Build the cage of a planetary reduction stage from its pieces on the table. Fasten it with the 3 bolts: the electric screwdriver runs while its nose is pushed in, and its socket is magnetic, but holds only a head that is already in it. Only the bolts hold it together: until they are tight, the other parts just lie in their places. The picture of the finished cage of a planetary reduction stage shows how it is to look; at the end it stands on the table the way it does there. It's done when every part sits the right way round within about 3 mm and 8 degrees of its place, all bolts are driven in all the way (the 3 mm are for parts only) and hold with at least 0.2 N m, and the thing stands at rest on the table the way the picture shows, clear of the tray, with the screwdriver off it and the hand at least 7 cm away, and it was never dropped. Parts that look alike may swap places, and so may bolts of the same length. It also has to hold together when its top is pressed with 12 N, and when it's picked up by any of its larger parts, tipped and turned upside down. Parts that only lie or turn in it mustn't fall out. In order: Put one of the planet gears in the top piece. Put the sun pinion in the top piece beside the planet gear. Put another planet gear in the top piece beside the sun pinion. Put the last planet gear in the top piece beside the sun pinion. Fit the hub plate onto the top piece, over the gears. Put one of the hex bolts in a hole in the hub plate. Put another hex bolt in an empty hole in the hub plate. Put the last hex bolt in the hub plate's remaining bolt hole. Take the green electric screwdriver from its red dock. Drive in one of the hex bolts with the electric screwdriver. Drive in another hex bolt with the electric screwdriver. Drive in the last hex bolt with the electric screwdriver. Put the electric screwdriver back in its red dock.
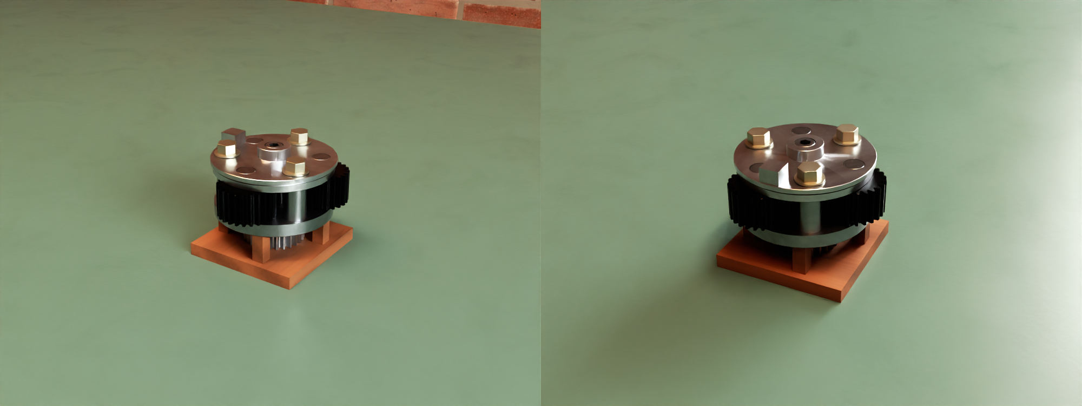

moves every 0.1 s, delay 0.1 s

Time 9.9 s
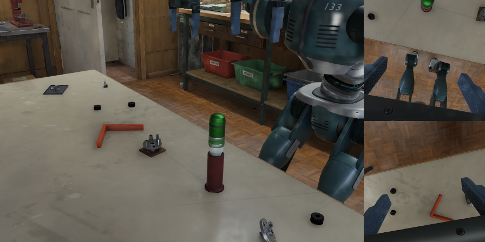C523 R502551556500600501558501418110e528495626 L539536458501600501442500582110e601512428

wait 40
B501499500
B503495500
B507490500
B511484500
B515479500
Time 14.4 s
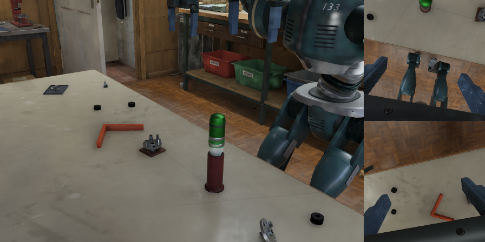C523 R499551557500600501558501418110e524495628 L536536459501600501442500582110e597512430

B519475500
B521471500
B523468500
B525465500
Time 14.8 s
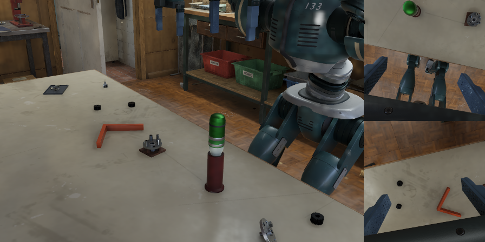C523 R485551562500600501558501418110e510495633 L523536463501600501442500582110e583512435

B526464500
B527463500
B527463500
B526463500
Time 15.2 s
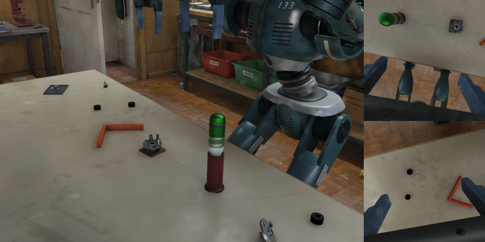C523 R467551568500600501558501418110e491495639 L505536470501600501442500582110e564512441

B525466501
B523468501
B521471500
B518474500
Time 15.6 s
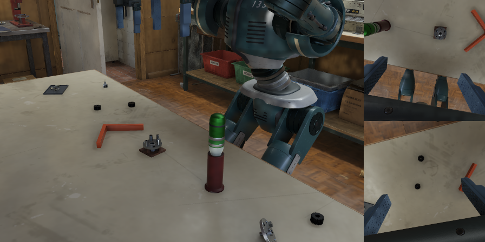C523 R452551573500600501558501418110e478496643 L490536475501600500442500582110e552512446

B515479500
B512483500
B509488500
B505494500
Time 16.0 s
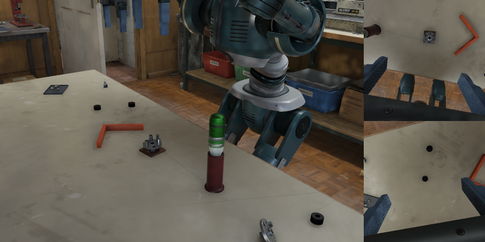C523 R441551577500600501558500418110e467496647 L479536479501600500442500582110e541512450

hold
hold
hold
hold
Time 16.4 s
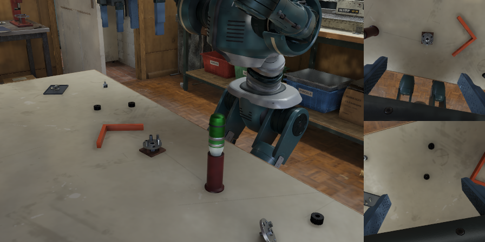C523 R439551578500600501558501418110e466495648 L477536479501600501442500582110e539512450

hold
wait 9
R500500501500501500500
R499501503500504500500
R498503506500508500500
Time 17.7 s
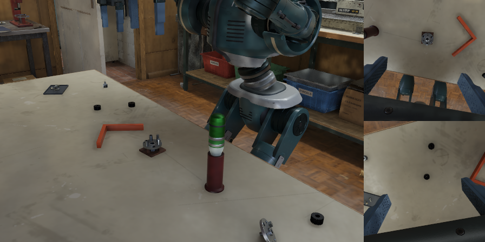C523 R439551578500600501557501418110e466496648 L477536479501600501442500582110e539512450

R496504509500511501500
R496505512500514501500
R496506514500517500500
R495508516500521500500
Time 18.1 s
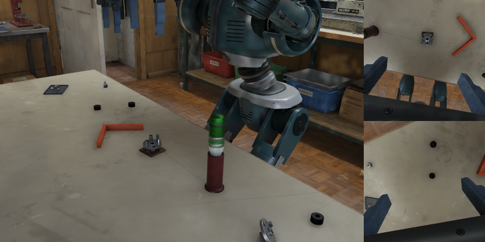C523 R438553582499600500541501409110e467499652 L477536479501600501442500582110e539512450

R495510517500524500500
R496511518500526500500e506509513
R497513519500528500500
R498515518500530500500
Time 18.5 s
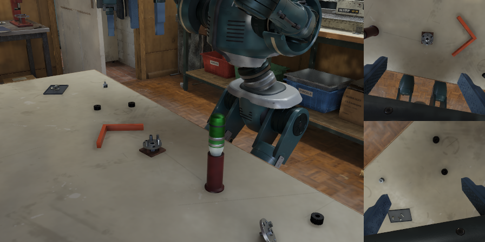C523 R436557590499600501506501400110e469503658 L477536479501600501442500582110e539512450

R499518517500532499500
R500520516500533499500
R502522514500534498500e503523512
R503523510500534498500e501525511
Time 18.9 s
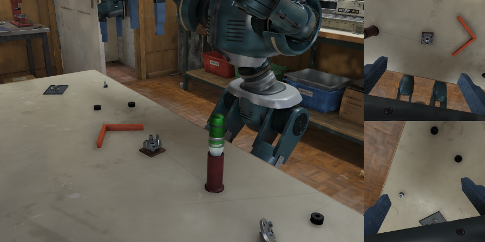C523 R436564596500600500465500406110e471509662 L477536479501600501442500582110e539512450

R504524507500534498500e500525509
R506524504500534497500e499525507
R508525500500534497500e497526505
R508524496501532497500e495526502
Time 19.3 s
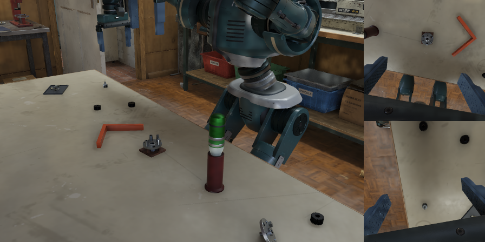C523 R438575599504600498420502441110e471523667 L477536479501600501442500582110e539512450

R509523493501531498500e494526499
R510523490501530498500
R510521487501528498500
R511520485502527498500
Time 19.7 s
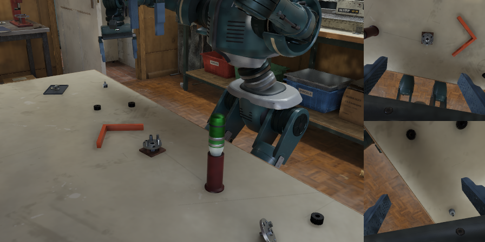C523 R441585596506600497402505482110e468533666 L477536479501600501442500582110e539512450

R510517484502526499500e489523491
R510516483502525500500e489517490
R510514483502523500500e489513489
R510512483502520500500e488513488
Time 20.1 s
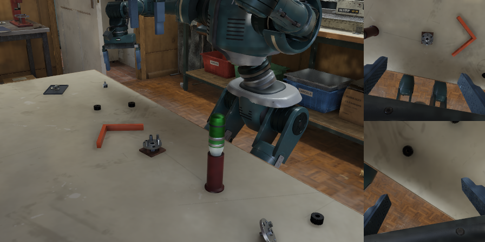C523 R445592590507600498401507515110e464540663 L477536479501600500442500582110e539511450

R509509484502518501500
R509508485501517502500e489509488
R508507487501516502500
R506505488501514502500e491504489
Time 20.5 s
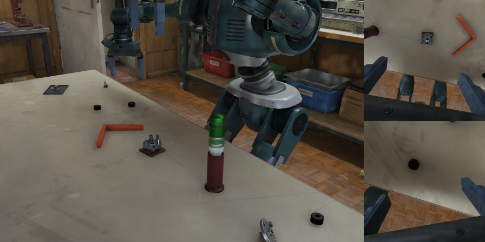C523 R449597583505600499409505542110e459545657 L477536479501600500442500582110e539512450

R506504489501512501500
R505504491501510502500
R505504493501508502500e494502492
R503502494500507501500
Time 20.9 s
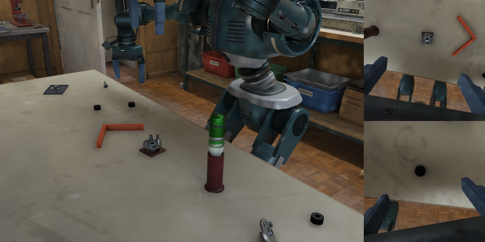C523 R451598578502600500419501558110e455548653 L477536479501600501442500582110e539512450

R502501496500505501500
R502501498
hold
hold
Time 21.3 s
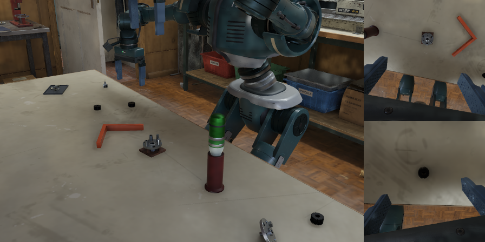C523 R452599576500600500423500564110e454548651 L477536479501600501442500582110e539512450

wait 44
R500501500500501500460
R500504500500502500460
R500509500500503500460
R500516500500505500460
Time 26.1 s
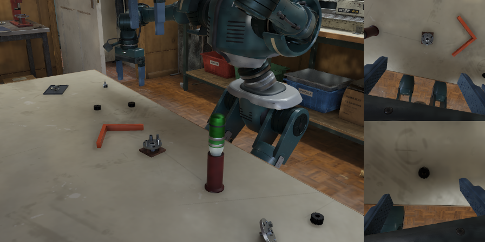C523 R452600576500600500424500565095e454548651 L477536479501600501442500582110e539512450

R500522500500506500460
R500523500500505500465
R500520499500504500500
R499514499
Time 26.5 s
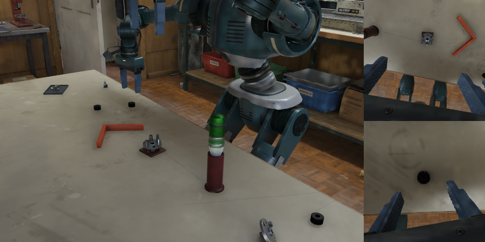C523 R452609576500600501429500571059e454551651 L477536479501600501442500582110e539512450

R500508500
R500503501
hold
R500500500
